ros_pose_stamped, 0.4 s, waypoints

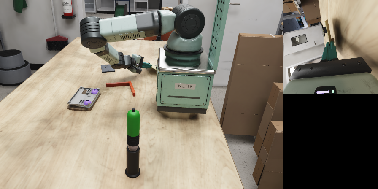R 149 -375 49, -72 -61 -33, 25 21 -94, 0. Camera 110 936 563, 5 -88 -47, -100 -7 3
pose: {position: {x: 0.1487, y: -0.3745, z: 0.0492}, orientation: {x: -0.345, y: -0.739, z: 0.525, w: 0.244}}
gripper: {position: 0.0004}

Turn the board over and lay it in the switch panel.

pose: {position: {x: 0.1562, y: -0.3719, z: 0.1474}, orientation: {x: -0.306, y: -0.756, z: 0.514, w: 0.265}}
gripper: {position: 0.0000}
